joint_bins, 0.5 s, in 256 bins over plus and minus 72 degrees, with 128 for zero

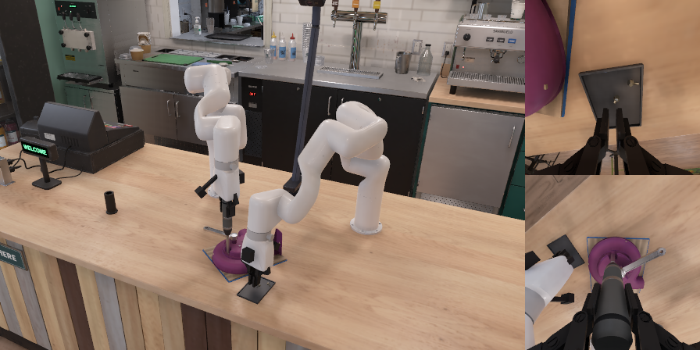R joints 16 12 19 102 -5 67 69, 505 -41 230, 0 -1 -100, -53 -85 1, 32. L joints 8 30 17 111 -19 33 -156, 582 94 47, 14 -3 -99, 24 97 0, 10. Camera 1584 590 962, -81 -38 -44, -43 90 0

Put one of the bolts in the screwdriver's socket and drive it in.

128 129 128 127 128 129 127 1 128 128 128 128 128 128 128 28
